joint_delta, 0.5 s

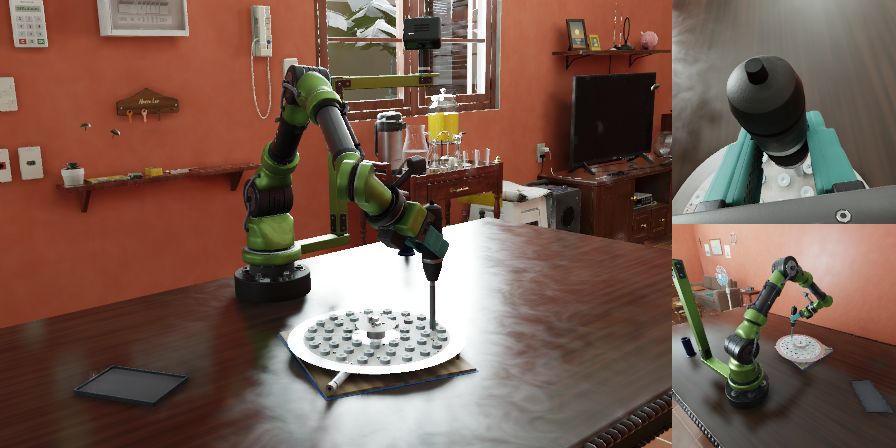R joints 7 36 -13 87 20 108 15, 449 41 937, -5 79 -61, 100 7 0, 37. Camera 1256 -786 1228, -77 60 -21, 62 79 -3

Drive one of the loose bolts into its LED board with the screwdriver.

R500504501501503496498490
